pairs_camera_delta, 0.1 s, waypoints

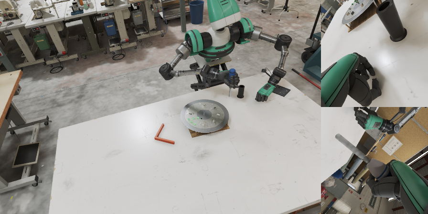R 459 -125 1307, 43 61 -66, 90 -26 34, 0, tips 35 64 103, 20 37 69, 6 35 69, -9 31 65, -21 30 63. L 702 -45 1546, 13 74 66, 86 -41 30, 2, tips 18 -34 106, 18 -60 108, 6 -43 74, -10 -40 66, -21 -39 59. Base. Camera 1064, -13 -74 -66

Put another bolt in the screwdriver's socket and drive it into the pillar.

R: position x=+0 y=-1 z=+0 rotation rx=+0.3 ry=-0.1 rz=+0.1 thumb thumb_x=-1 thumb_y=+2 thumb_z=-1 index index_x=+1 index_y=+7 index_z=-13 middle middle_x=-1 middle_y=+8 middle_z=-11 ring ring_x=-1 ring_y=+10 ring_z=-13 little little_x=-1 little_y=+10 little_z=-15 | L: position x=+0 y=+1 z=+2 rotation rx=+0.0 ry=+0.4 rz=+0.3 grip=-1 thumb thumb_x=+0 thumb_y=+0 thumb_z=+0 index index_x=+0 index_y=-1 index_z=+1 middle middle_x=+0 middle_y=+0 middle_z=+0 ring ring_x=+0 ring_y=+0 ring_z=+0 little little_x=+0 little_y=+0 little_z=+0 | base forward=-1 left=+0 turn_left=+0.0
